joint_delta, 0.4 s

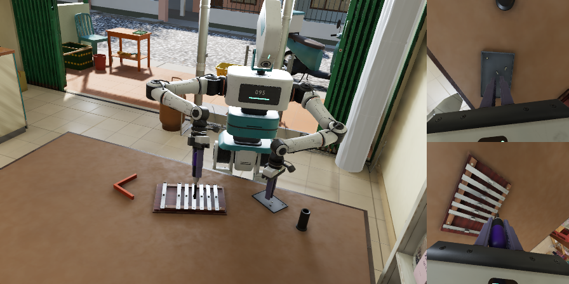R joints 91 61 -94 113 -108 72 -59, 518 -272 925, 39 3 -92, 84 41 37, 31. L joints 73 23 -91 93 -106 83 120, 448 72 792, 0 0 -100, 77 -64 0, 12. Torso joints 351. Base. Camera 1704 -251 1703, -89 3 -46, -2 100 9

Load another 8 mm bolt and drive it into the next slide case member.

R501501501501501501500490 L500499500499500500499503 B500500500
